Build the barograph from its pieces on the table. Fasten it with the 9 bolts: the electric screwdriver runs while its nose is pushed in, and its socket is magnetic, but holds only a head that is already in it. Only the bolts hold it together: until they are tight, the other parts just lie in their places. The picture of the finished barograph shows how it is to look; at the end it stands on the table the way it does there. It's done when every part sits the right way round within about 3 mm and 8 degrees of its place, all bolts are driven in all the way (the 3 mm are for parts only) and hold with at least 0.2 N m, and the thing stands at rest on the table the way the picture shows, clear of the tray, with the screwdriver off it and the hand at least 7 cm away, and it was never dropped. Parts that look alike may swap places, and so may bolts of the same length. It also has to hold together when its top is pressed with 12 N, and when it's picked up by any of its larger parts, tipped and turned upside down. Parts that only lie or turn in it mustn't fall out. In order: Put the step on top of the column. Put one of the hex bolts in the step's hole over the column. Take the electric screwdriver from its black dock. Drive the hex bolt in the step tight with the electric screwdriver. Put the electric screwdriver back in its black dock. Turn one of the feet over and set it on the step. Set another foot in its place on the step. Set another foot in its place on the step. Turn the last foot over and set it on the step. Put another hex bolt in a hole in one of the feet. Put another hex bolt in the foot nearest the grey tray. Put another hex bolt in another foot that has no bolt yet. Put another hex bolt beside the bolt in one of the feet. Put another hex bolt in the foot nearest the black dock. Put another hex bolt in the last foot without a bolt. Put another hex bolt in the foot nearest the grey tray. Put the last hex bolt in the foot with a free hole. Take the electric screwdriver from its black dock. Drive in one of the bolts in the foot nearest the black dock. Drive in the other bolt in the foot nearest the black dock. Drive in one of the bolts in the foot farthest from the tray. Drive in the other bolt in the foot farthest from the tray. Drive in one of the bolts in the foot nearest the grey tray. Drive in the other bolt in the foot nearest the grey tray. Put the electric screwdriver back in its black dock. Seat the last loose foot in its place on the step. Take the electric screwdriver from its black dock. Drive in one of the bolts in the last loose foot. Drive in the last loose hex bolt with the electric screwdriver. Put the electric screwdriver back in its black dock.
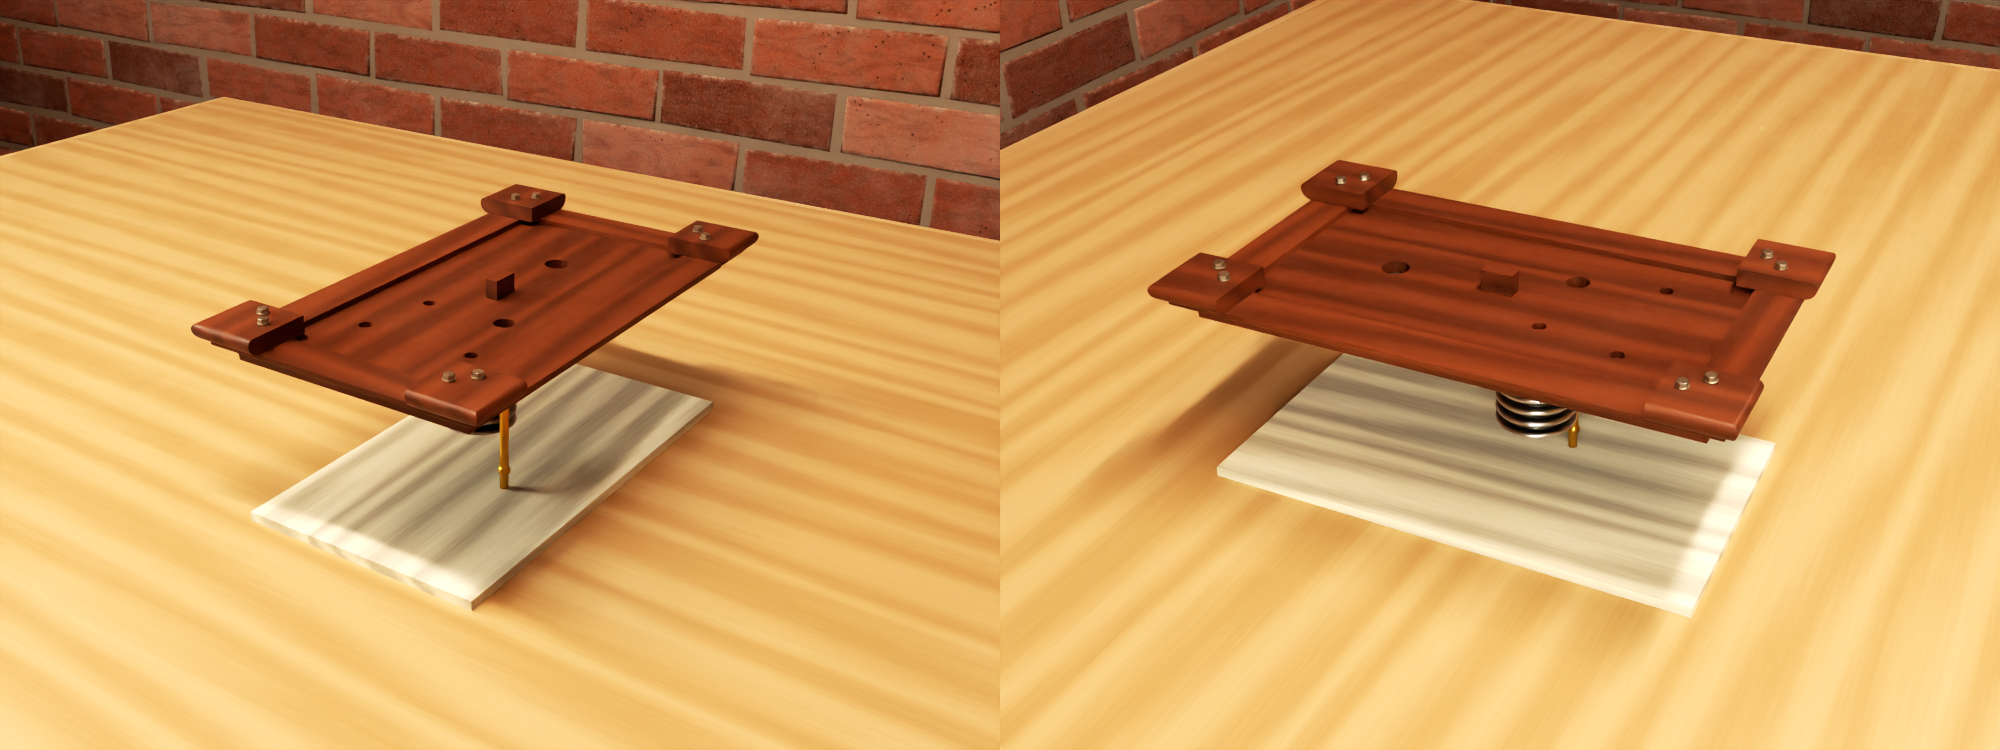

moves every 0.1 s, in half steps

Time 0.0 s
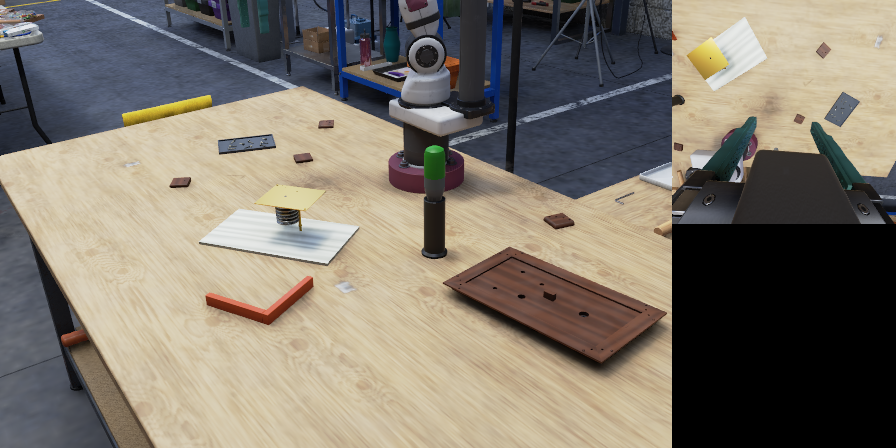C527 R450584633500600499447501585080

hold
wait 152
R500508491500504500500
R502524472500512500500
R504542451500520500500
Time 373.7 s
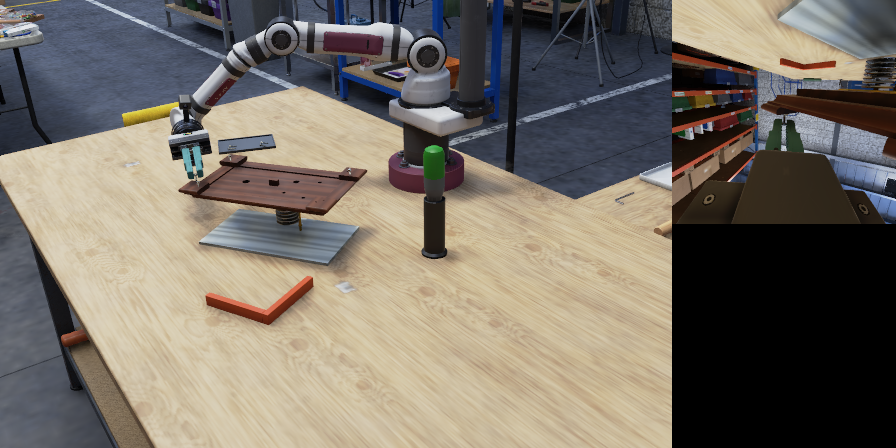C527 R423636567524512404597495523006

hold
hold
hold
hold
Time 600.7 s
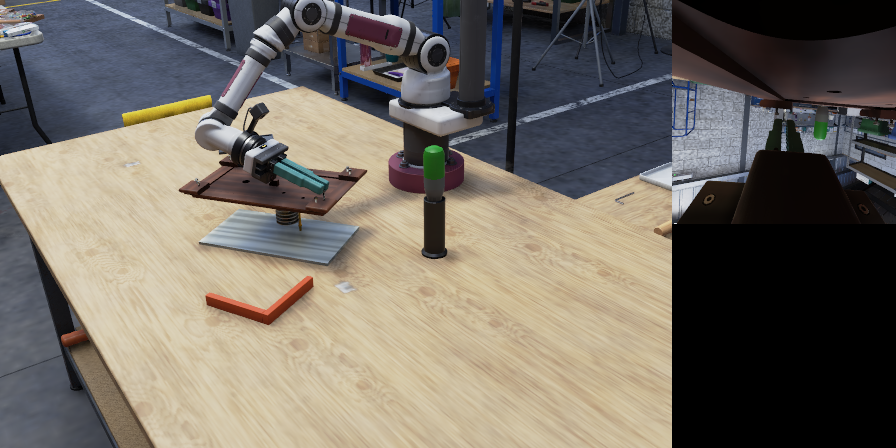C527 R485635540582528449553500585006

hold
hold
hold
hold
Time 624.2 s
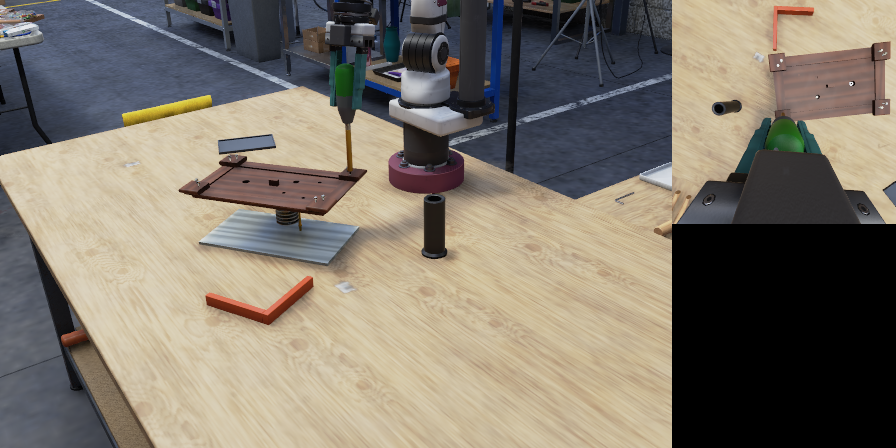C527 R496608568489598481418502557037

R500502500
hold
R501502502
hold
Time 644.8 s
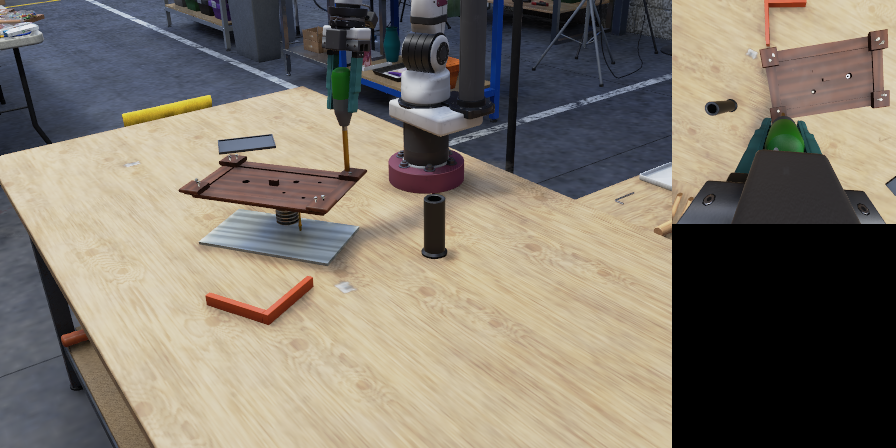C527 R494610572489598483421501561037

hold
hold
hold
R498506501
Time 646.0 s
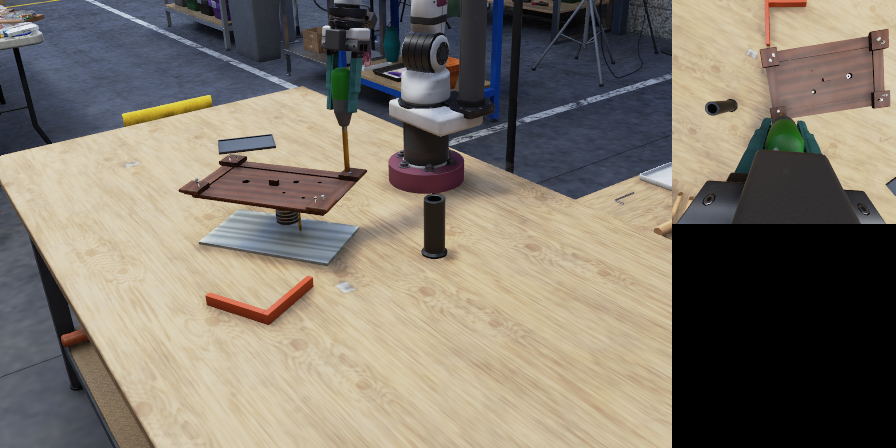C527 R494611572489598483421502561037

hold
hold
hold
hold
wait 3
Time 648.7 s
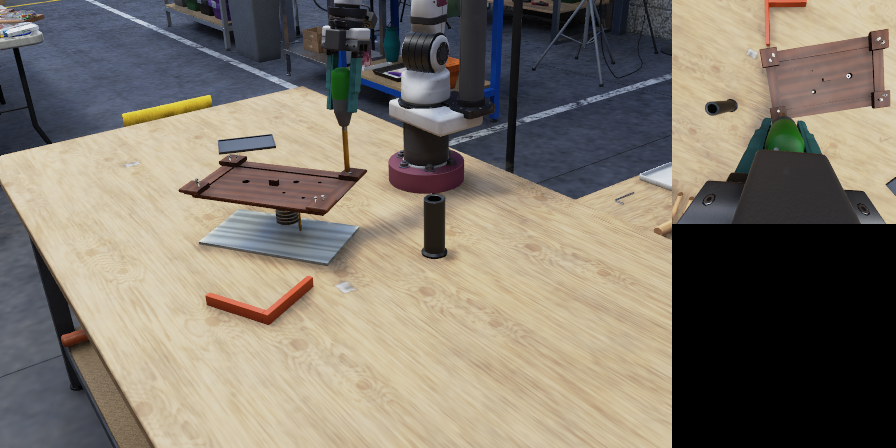C527 R494611572489598483421502561037

hold
hold
hold
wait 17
R501502502
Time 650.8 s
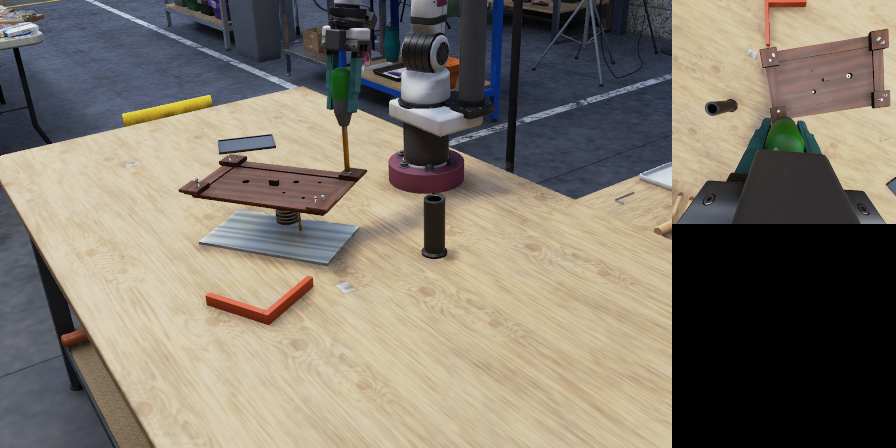C527 R494611572489598483421502561037

R499490503
R499482503
R498476501
R496472493
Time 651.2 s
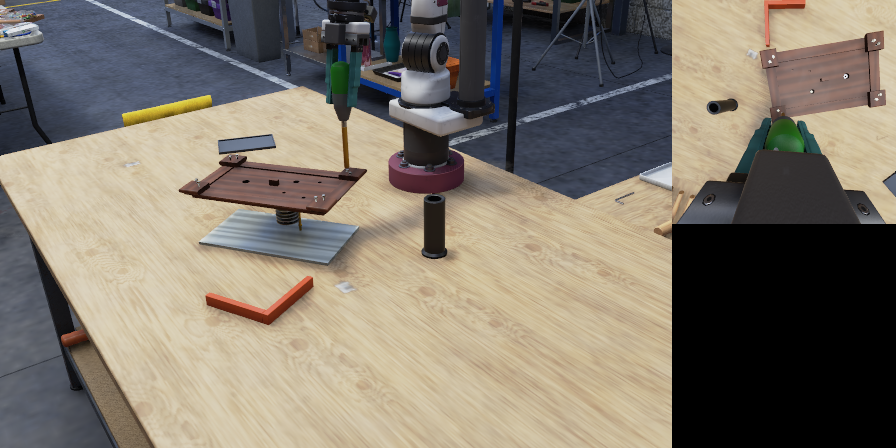C527 R494607572489598483421501561037

R489472479500498500500
R480482456500496500500
R473496429500492500500
R469502413498490501500
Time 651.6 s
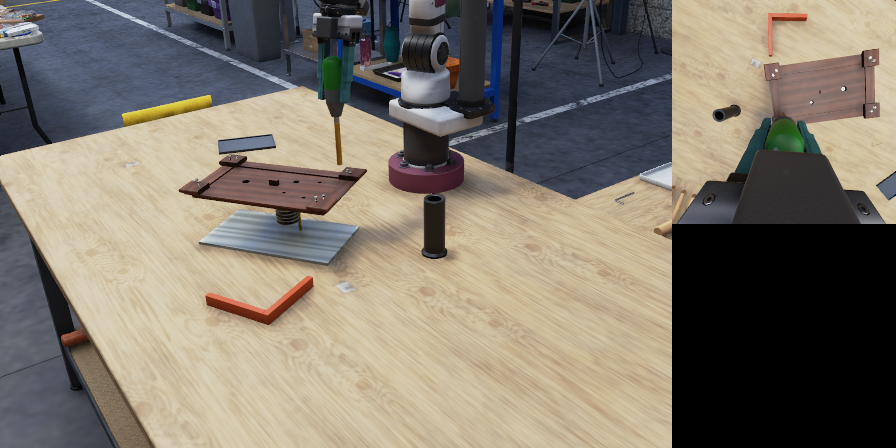C527 R491604565489598484419501559037

R471502407496490502500
R475500421496492502500
R485504445498494501500
R494506470
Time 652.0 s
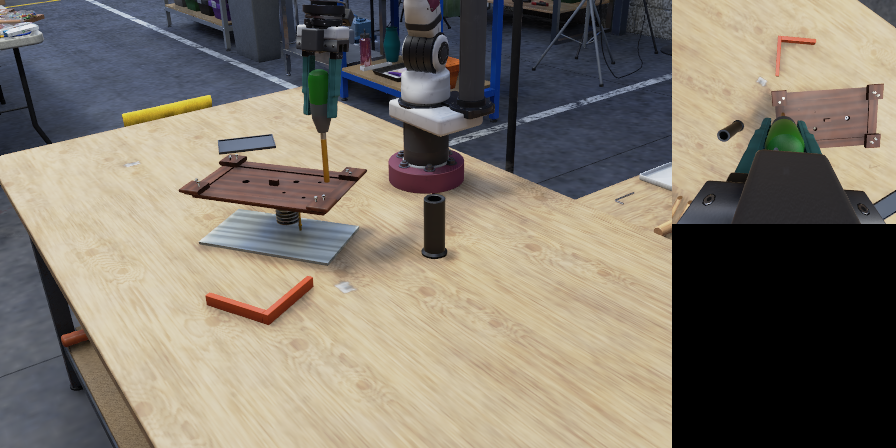C527 R485605546490598484415501553037

R498504487
hold
R500498500
hold
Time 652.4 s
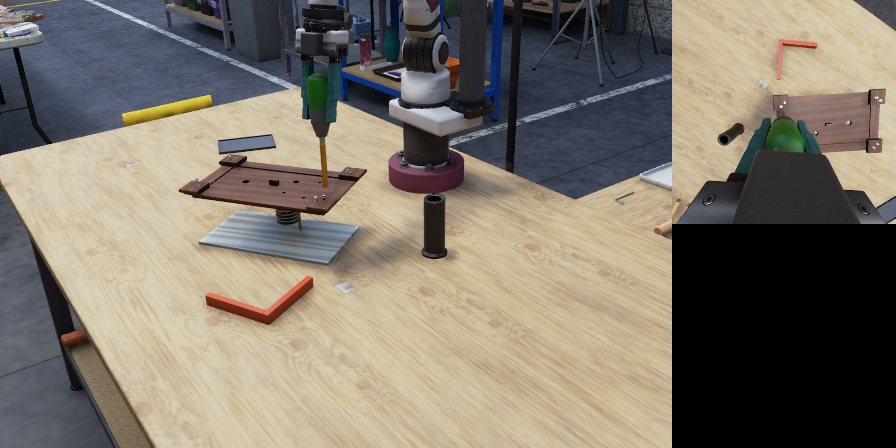C527 R484605545490598483415501553037

hold
hold
hold
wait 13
R499498494
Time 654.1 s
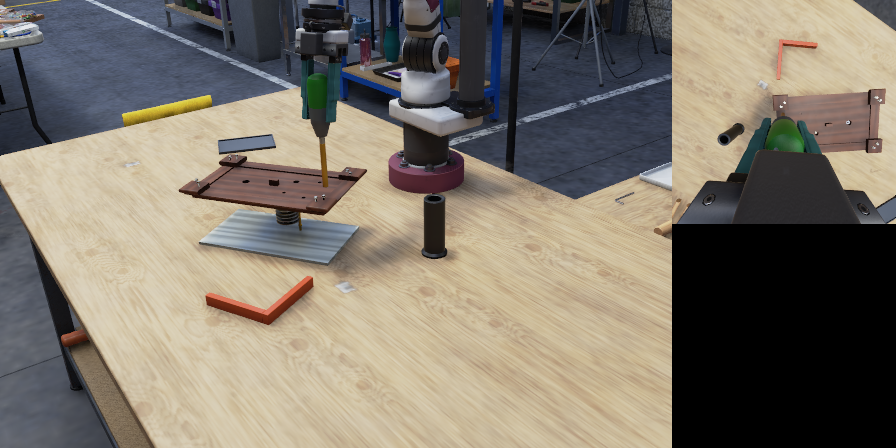C527 R484605544490598483415501553037

R497500486
R495500482
R495498482
R495500487
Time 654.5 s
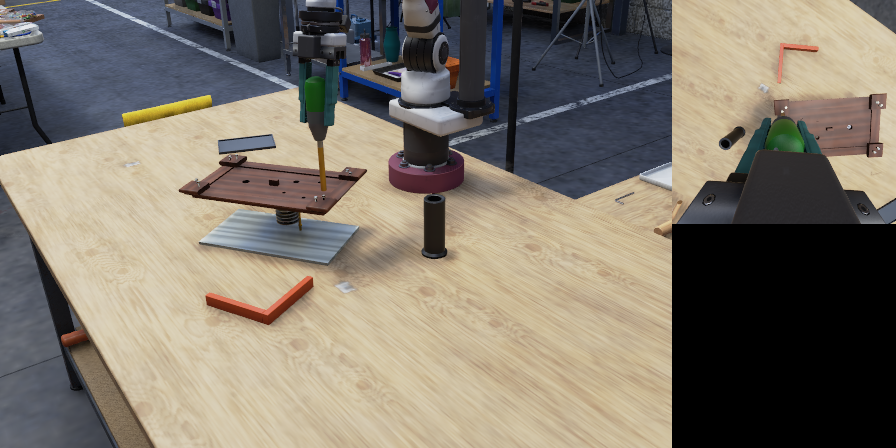C527 R483606541490598483415501553037

R496502493
R498504496
R500504500
R503504501
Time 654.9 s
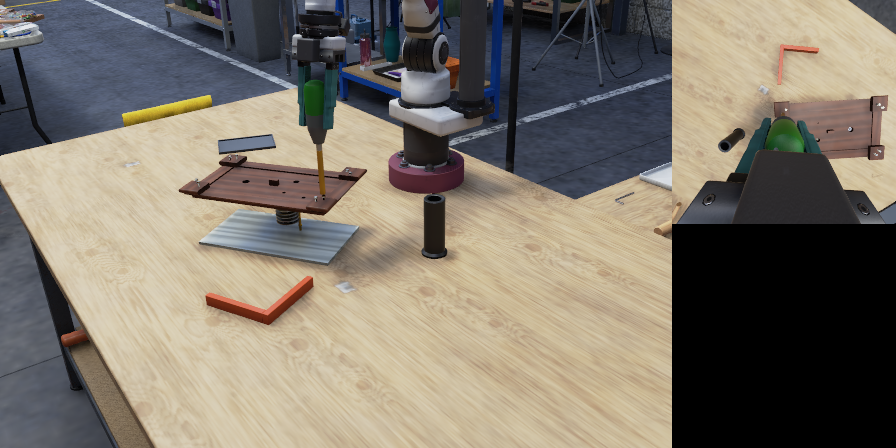C527 R483607540490598483415501553037

R502504499
hold
R500502500
R500504500
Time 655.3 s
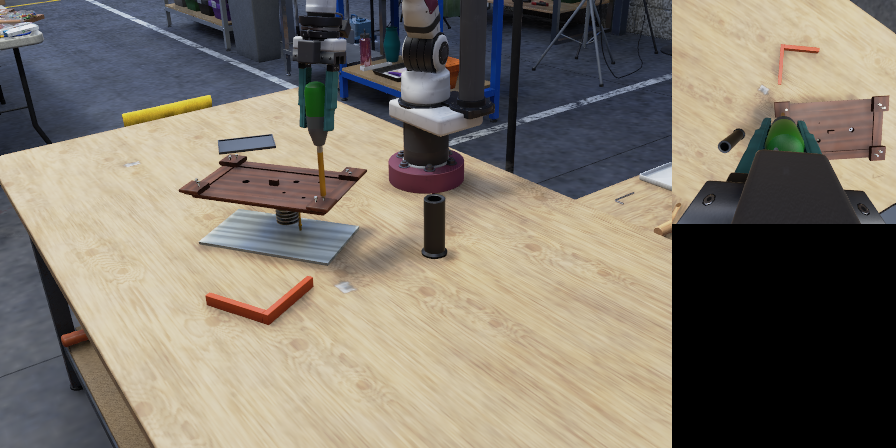C527 R483608540490598483415501553037

R500506500
hold
R499506498
hold
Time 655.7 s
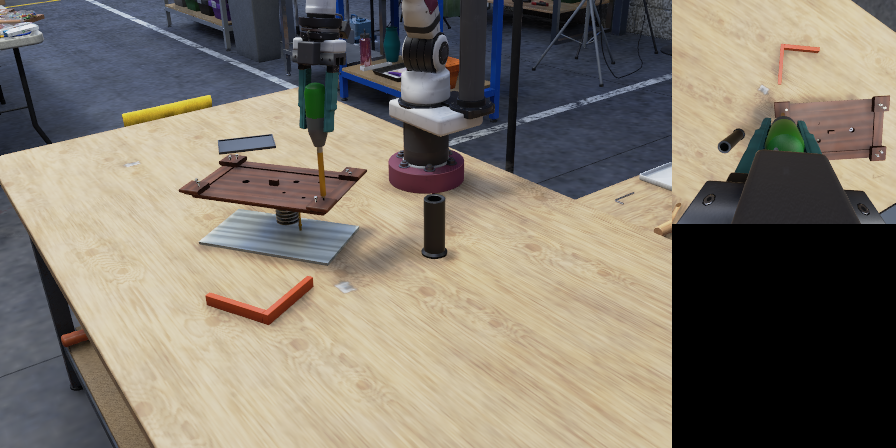C527 R483608540490598483415501553037

R498506501
R499506503
R501506502
R500506500
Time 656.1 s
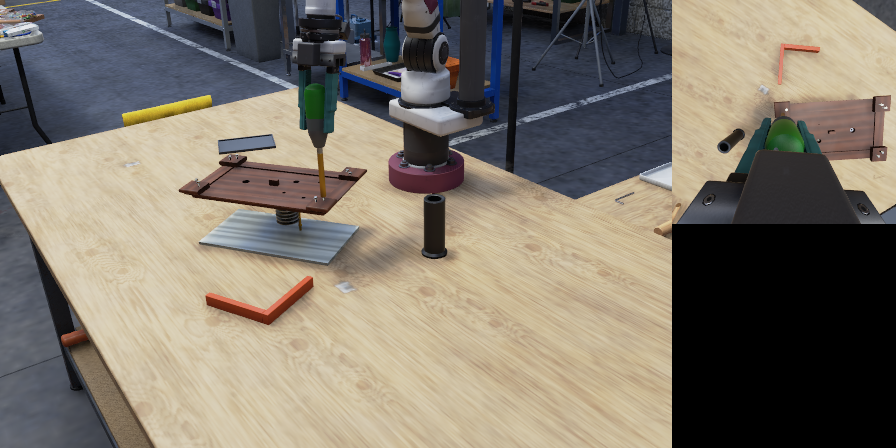C527 R483609540490598483415501553037

R500506500
hold
hold
R500506500
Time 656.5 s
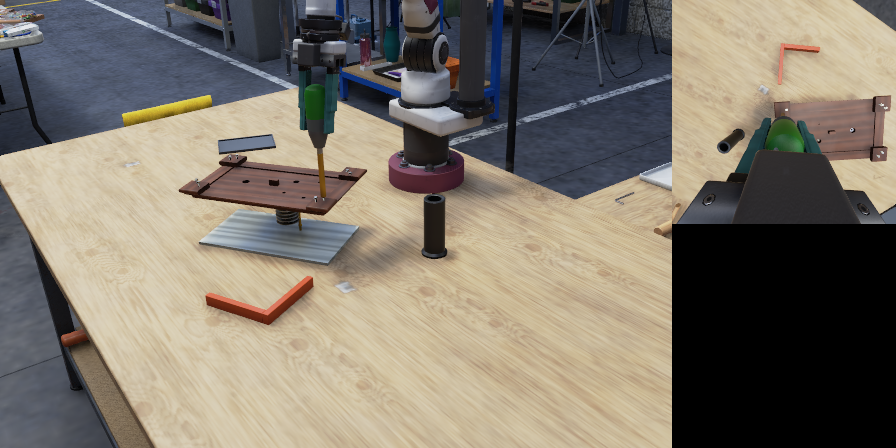C527 R483609540490598483415501553037

hold
R500506500
hold
hold
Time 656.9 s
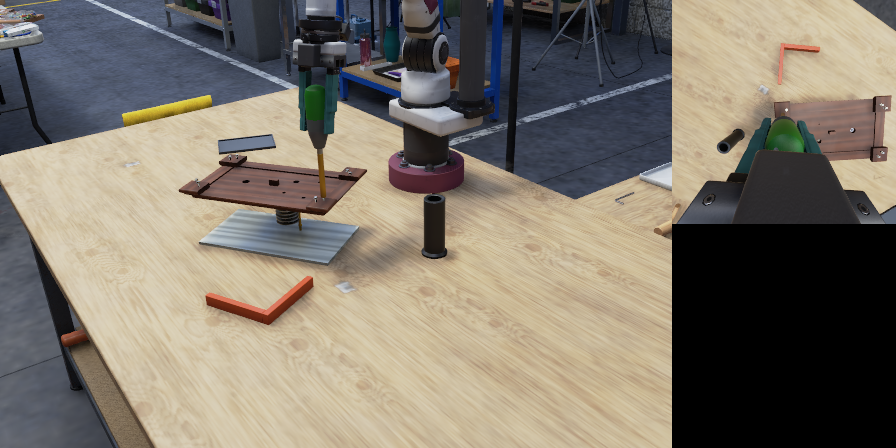C527 R483609540490598483415501553037

hold
hold
hold
hold
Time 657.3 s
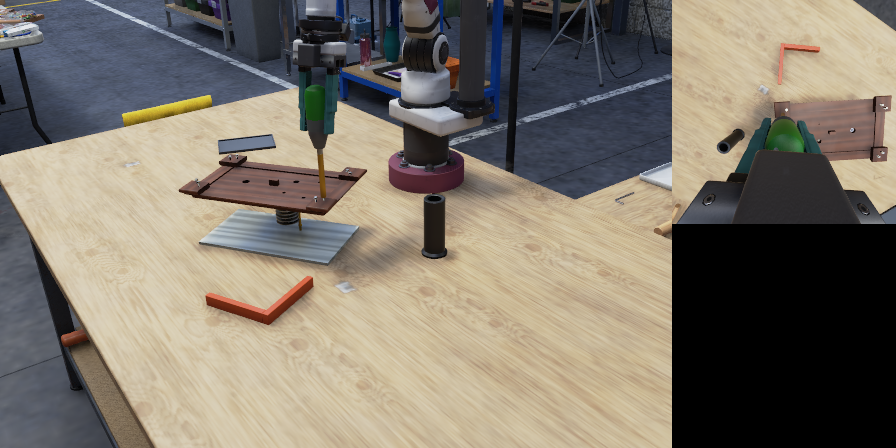C527 R483609540490598483415501553037

hold
hold
hold
hold
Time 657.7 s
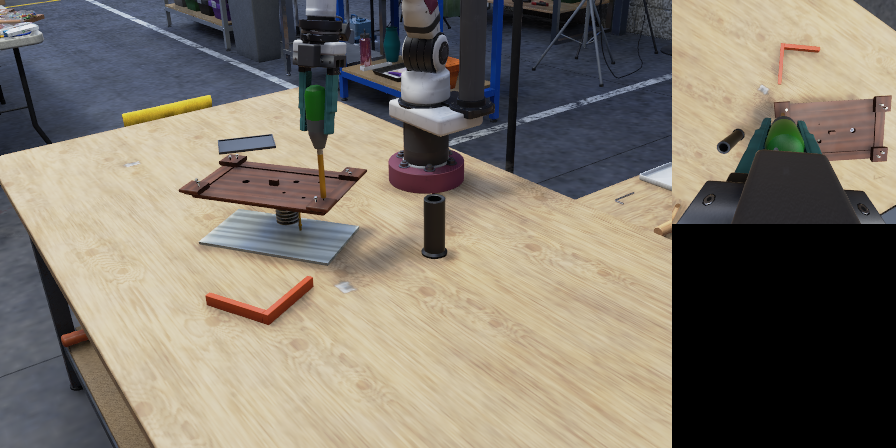C527 R483609540490598483415501553037

hold
hold
hold
hold
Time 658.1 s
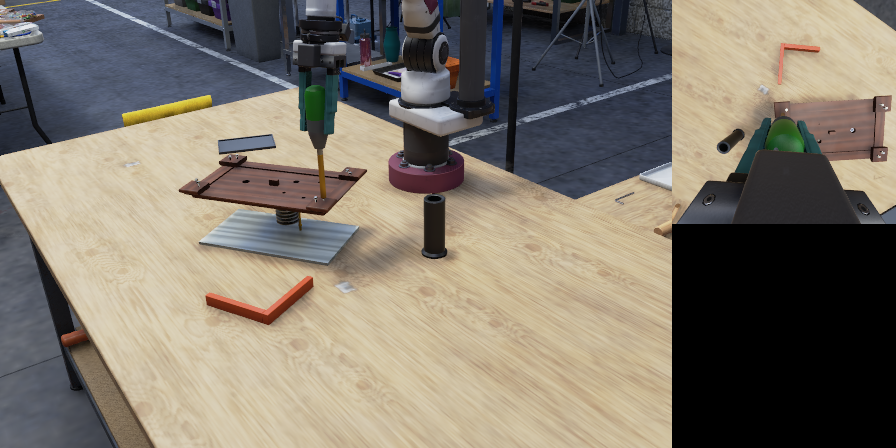C527 R483609540490598483415501553037

hold
hold
hold
hold
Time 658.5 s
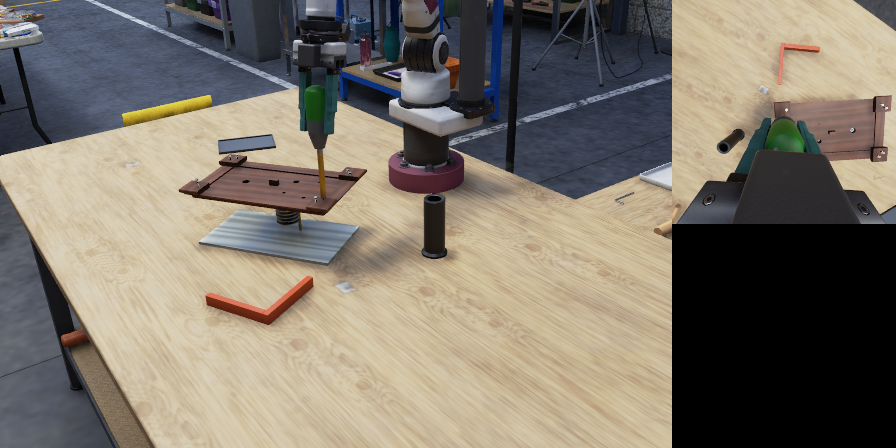C527 R483609540490598483415501553037

hold
hold
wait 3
R500506500
hold
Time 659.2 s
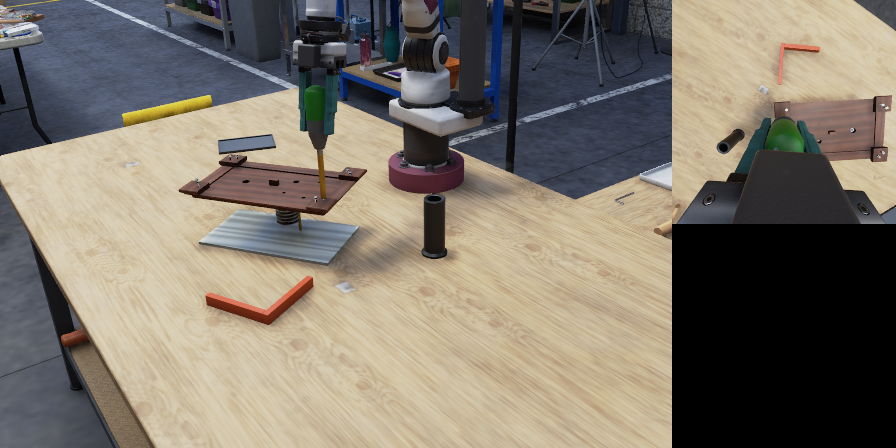C527 R483609540490598483415501553037

R500506500
hold
R500506500
hold
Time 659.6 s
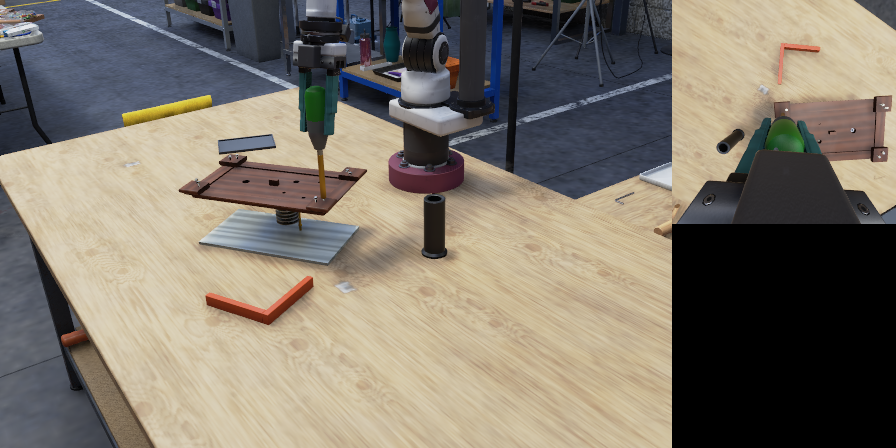C527 R483609540490598483415501553037

hold
hold
hold
hold
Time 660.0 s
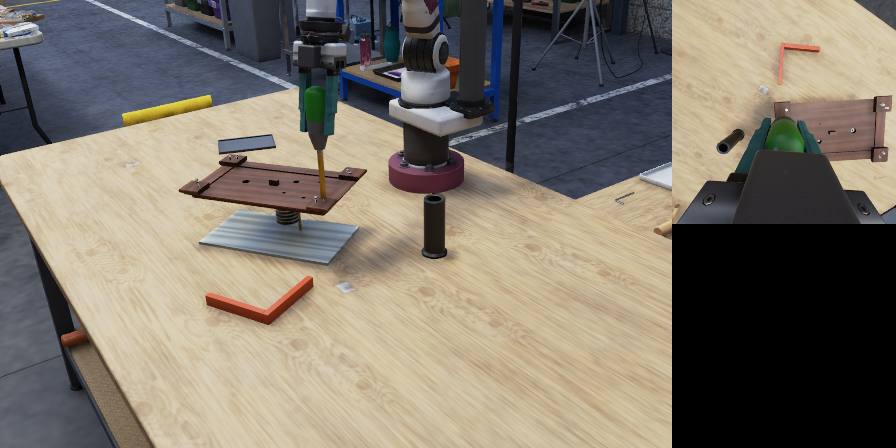C527 R483610540490598483415501553037

hold
R501504502
R501506502
R500506500
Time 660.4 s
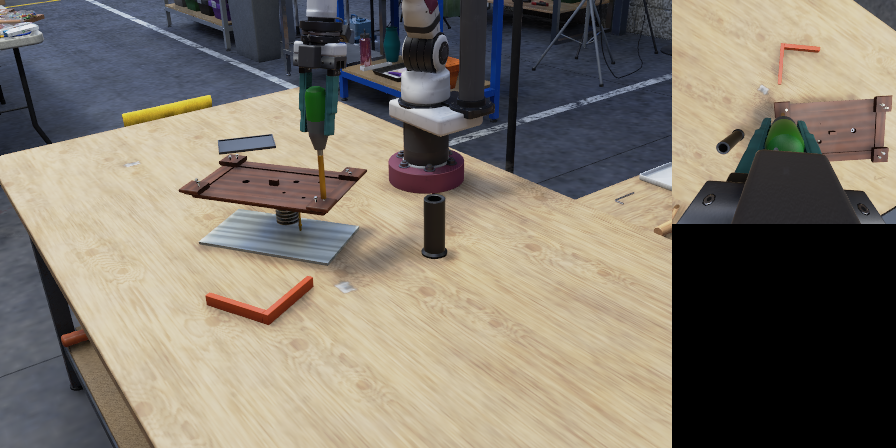C527 R483610540490598482415501553037

hold
R500506500
hold
hold
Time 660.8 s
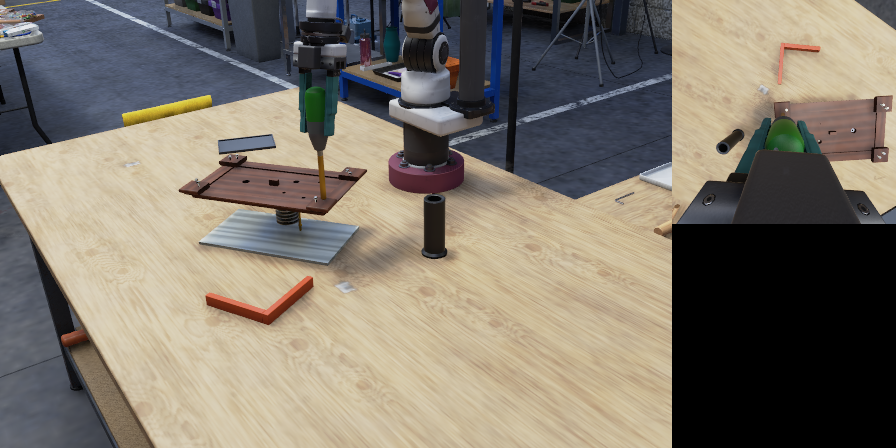C527 R483610540490598483415501553037

hold
hold
hold
hold
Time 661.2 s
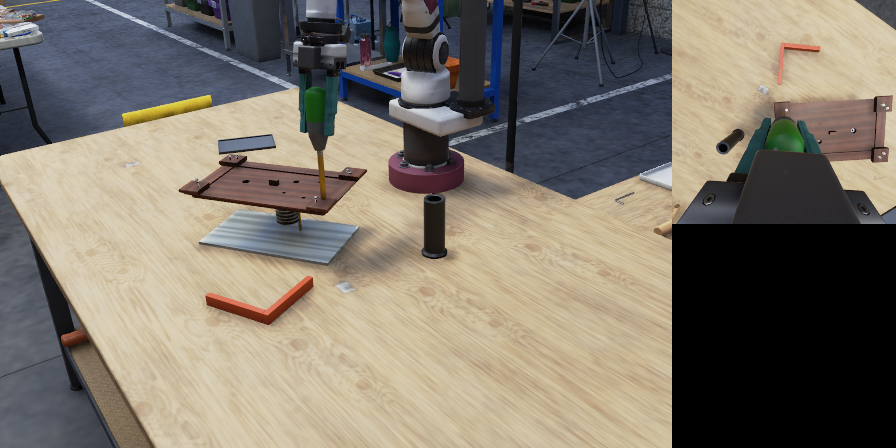C527 R483610540490598483415501553037

hold
R501506502
hold
hold
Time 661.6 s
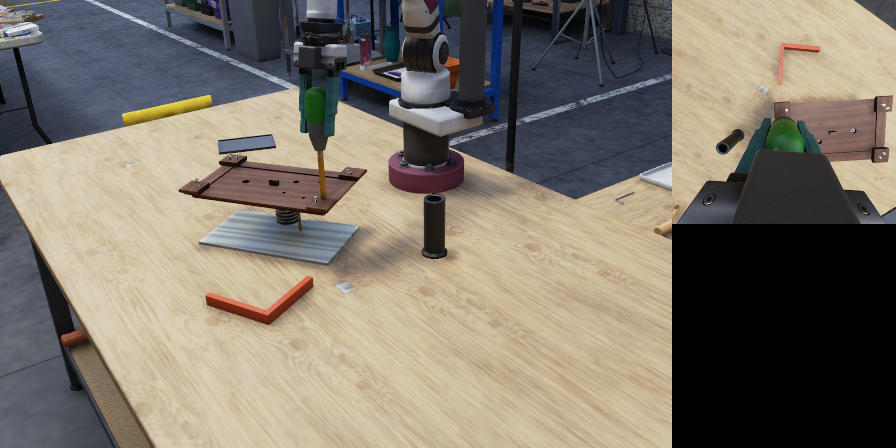C527 R483610540490598482415501553037

R500504500
hold
R500506500
hold
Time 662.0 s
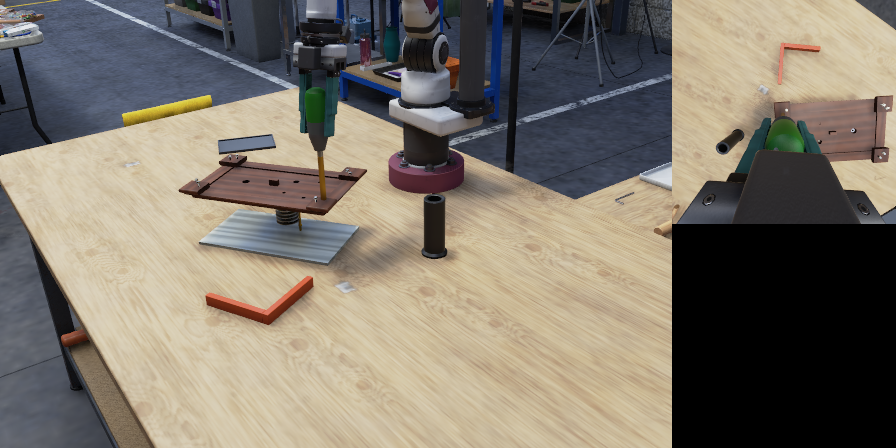C527 R483610540490598483415501553037

R500506500
hold
hold
hold
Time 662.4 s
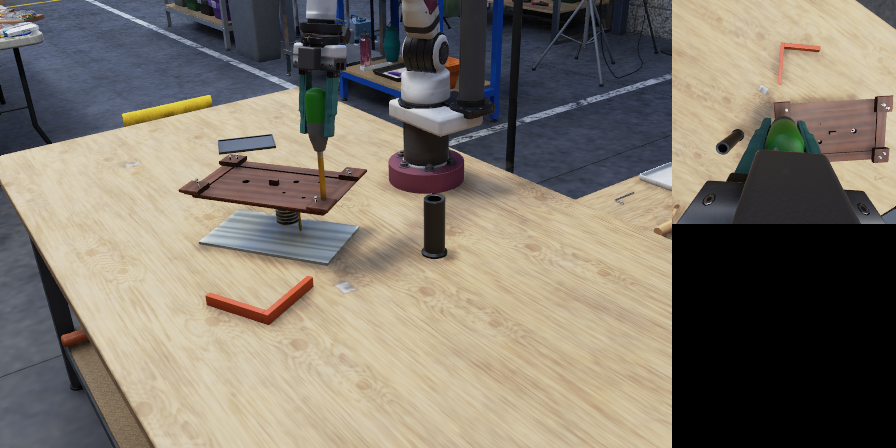C527 R483610540490598483415501553037

hold
hold
R500506500
hold
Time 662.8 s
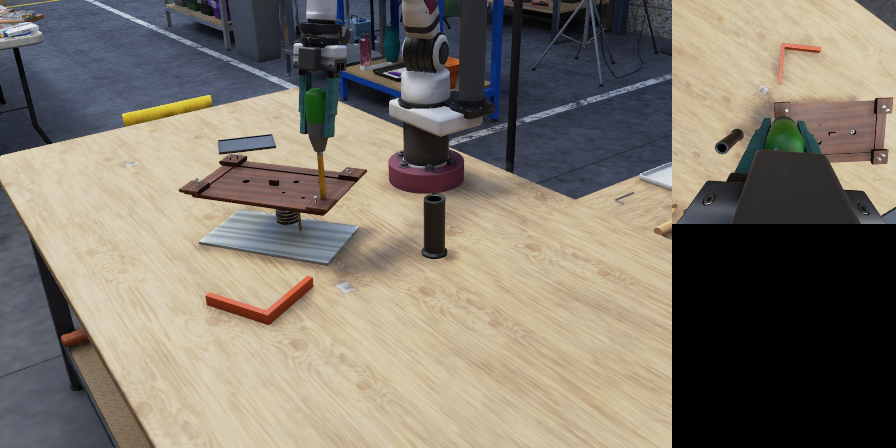C527 R483610540490598482415501552037

hold
R501506502
hold
hold
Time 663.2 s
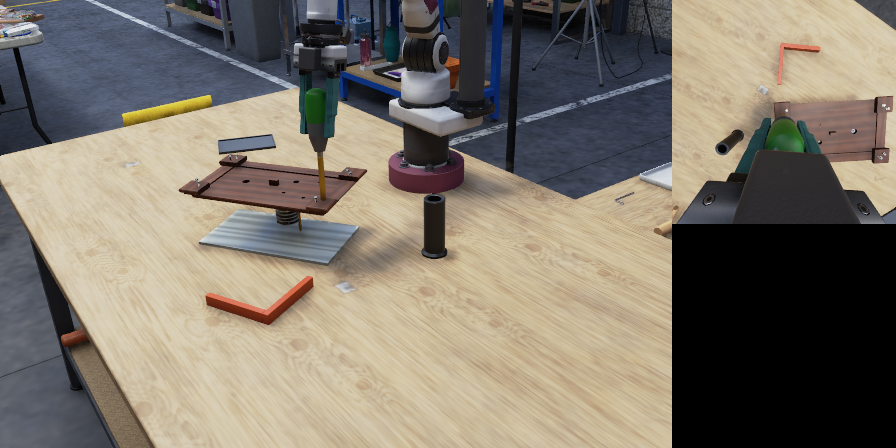C527 R483610540490598482415501553037

hold
hold
hold
hold
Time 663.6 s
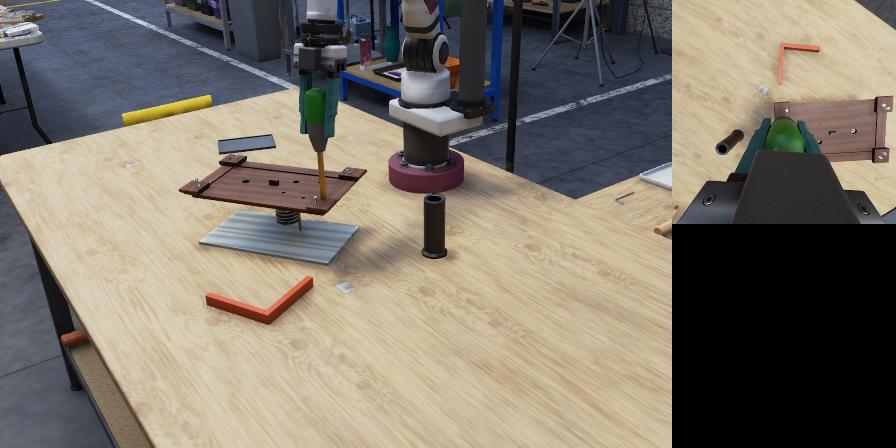C527 R483610540490598482415501553037

hold
hold
hold
hold
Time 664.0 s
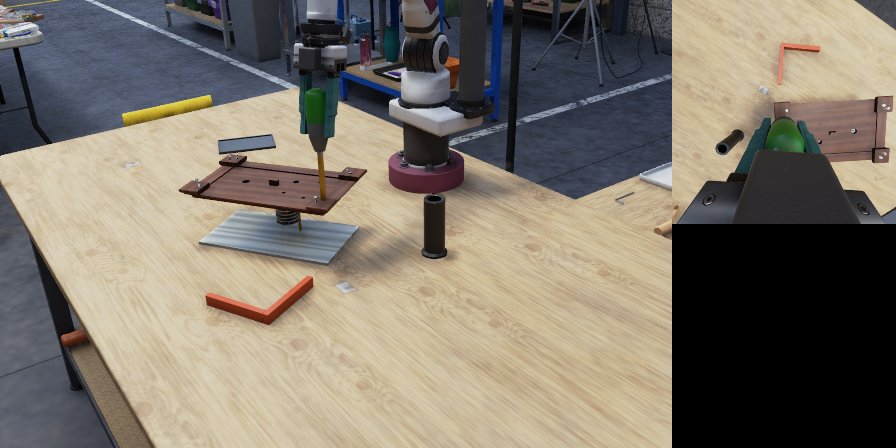C527 R483610540490598482415501553037

R501506502
hold
hold
hold
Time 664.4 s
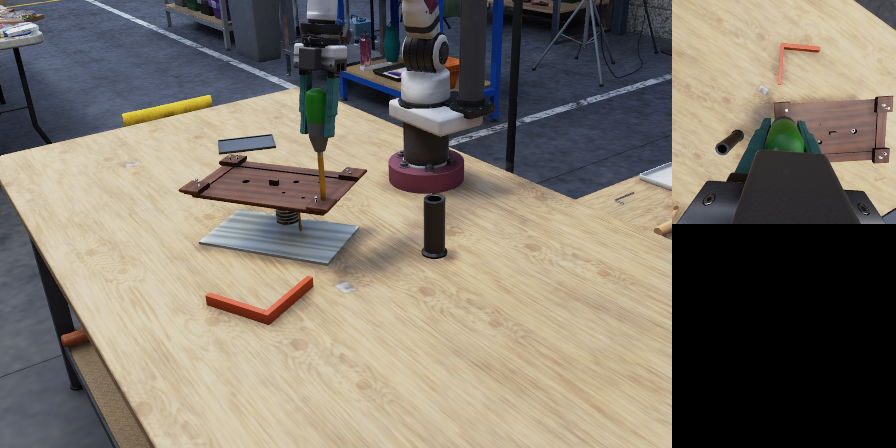C527 R483610540490598482415501553037

hold
hold
hold
hold
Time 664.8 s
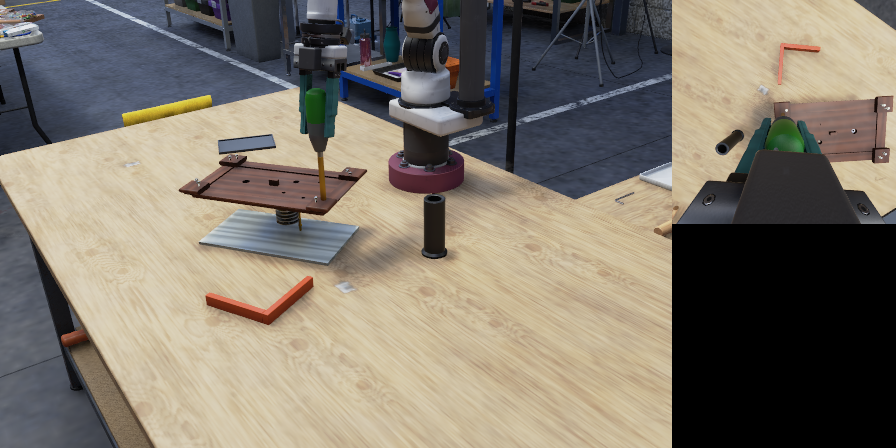C527 R483610540490598482415501553037

hold
hold
hold
hold
hold
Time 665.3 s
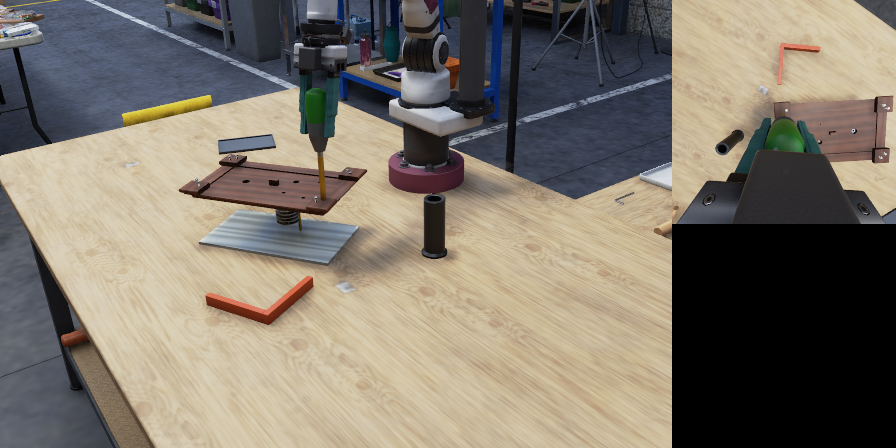C527 R483610540490598482415501553037

hold
hold
hold
hold
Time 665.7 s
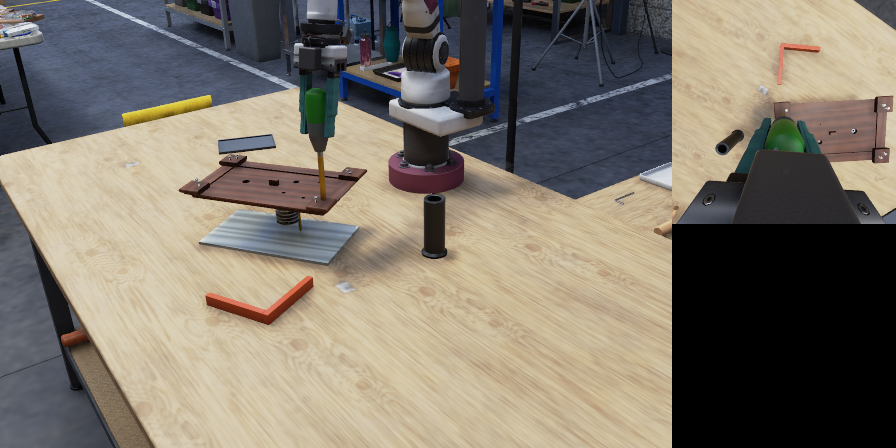C527 R483610540490598482415501553037

hold
hold
hold
hold
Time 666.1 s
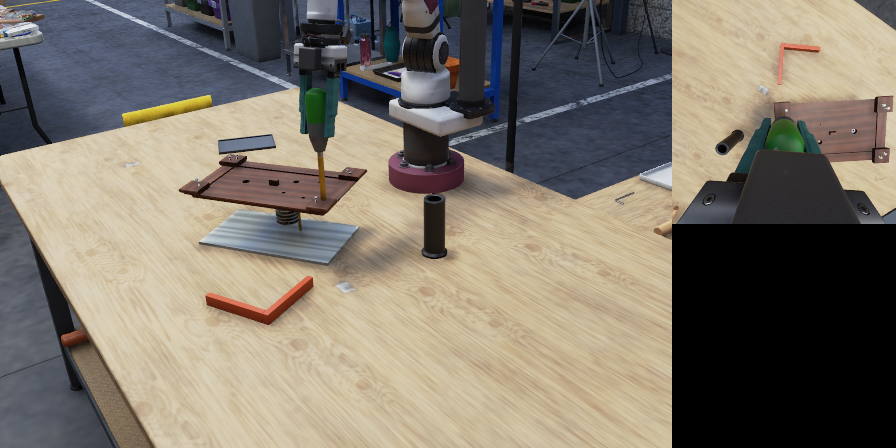C527 R483610540490598482415501553037

hold
hold
hold
hold
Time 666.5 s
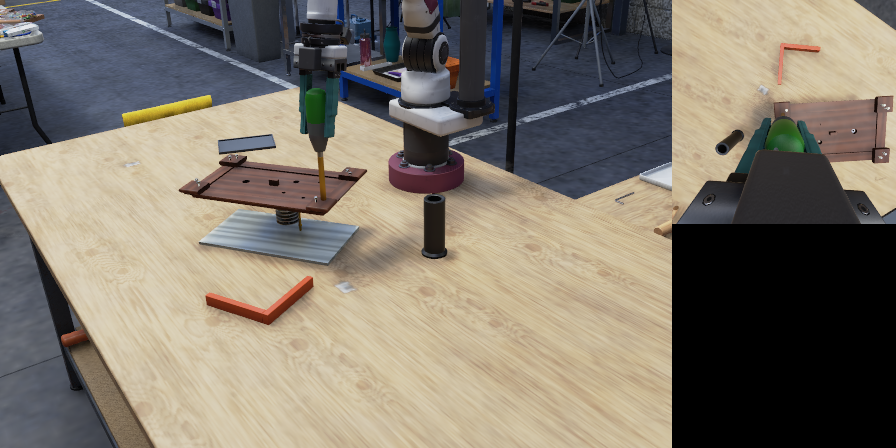C527 R483610540490598482415501553037

hold
hold
hold
hold
